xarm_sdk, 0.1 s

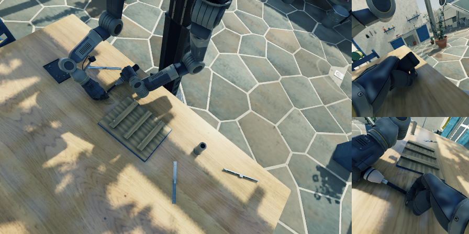R 404 -73 -5, -32 5 -95, 11 99 2, 0, tips 19 39 106, 19 52 107, 7 44 68, -10 41 60, -21 40 55. L 204 -84 -8, -33 -39 -86, 10 89 -44, 0, tips 36 -63 103, 20 -36 71, 6 -34 71, -9 -30 66, -21 -28 65. Base. Camera 665 458 907, -42 -15 -89, -63 76 17
right.set_servo_cartesian([403.8, -72.9, -4.6, 178.9, -19.0, 174.1])
right.set_gripper_position(0)
right.move_thumb(18.7, 38.6, 106.0)
right.move_index(19.2, 51.6, 107.3)
right.move_middle(6.7, 43.9, 67.8)
right.move_ring(-10.4, 41.2, 60.1)
right.move_little(-21.3, 40.4, 54.8)
left.set_servo_cartesian([203.5, -84.0, -7.9, -152.9, -14.6, 166.2])
left.set_gripper_position(0)
left.move_thumb(35.7, -63.2, 102.8)
left.move_index(19.9, -35.6, 70.9)
left.move_middle(5.6, -34.1, 70.6)
left.move_ring(-8.8, -29.6, 66.0)
left.move_little(-21.2, -28.3, 65.1)
base.move(0.0, 0.0, 0.0)

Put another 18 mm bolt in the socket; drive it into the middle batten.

right.set_servo_cartesian([403.7, -73.4, -6.2, 179.0, -19.1, 173.8])
right.set_gripper_position(3)
right.move_thumb(19.7, 42.9, 104.1)
right.move_index(20.1, 47.6, 105.3)
right.move_middle(6.6, 43.9, 68.1)
right.move_ring(-10.5, 41.1, 60.0)
right.move_little(-21.1, 40.5, 54.1)
left.set_servo_cartesian([208.1, -83.7, -7.3, -152.9, -14.8, 166.2])
left.move_thumb(34.3, -65.6, 101.6)
left.move_index(20.9, -43.6, 55.0)
left.move_middle(5.8, -42.2, 56.7)
left.move_ring(-10.5, -41.7, 55.8)
left.move_little(-22.2, -40.5, 45.4)
base.move(0.1, 0.1, 0.0)
